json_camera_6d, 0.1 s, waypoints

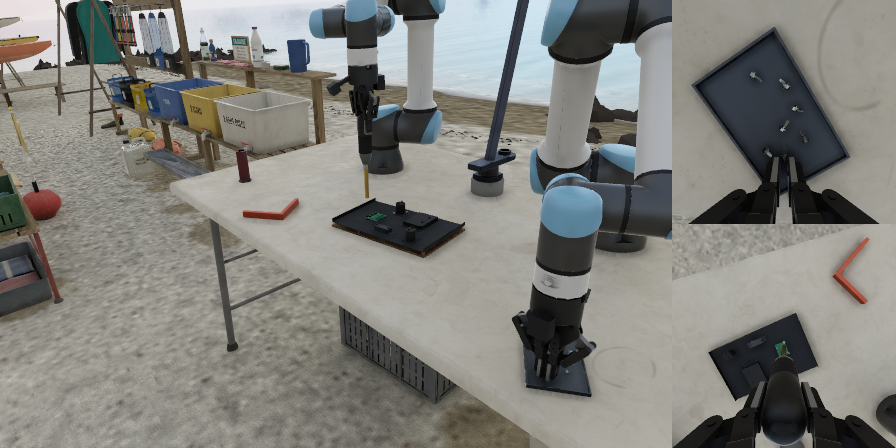R 75 -263 1289, 6 91 42, -39 -36 85, 36. L 343 228 802, 6 91 42, 66 28 -70, 8. Camera 590, -6 -91 -41
{"right": {"position": [0.075, -0.263, 1.289], "rotation": [-0.921, 0.208, -0.330, -0.386, -0.364, 0.848], "gripper": 0.036}, "left": {"position": [0.343, 0.228, 0.802], "rotation": [0.748, -0.317, 0.583, 0.661, 0.281, -0.696], "gripper": 0.008}}

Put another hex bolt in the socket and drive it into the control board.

{"right": {"position": [0.074, -0.264, 1.288], "rotation": [-0.921, 0.209, -0.330, -0.386, -0.363, 0.848], "gripper": 0.021}, "left": {"position": [0.343, 0.230, 0.803], "rotation": [0.743, -0.318, 0.588, 0.666, 0.278, -0.692], "gripper": 0.009}}
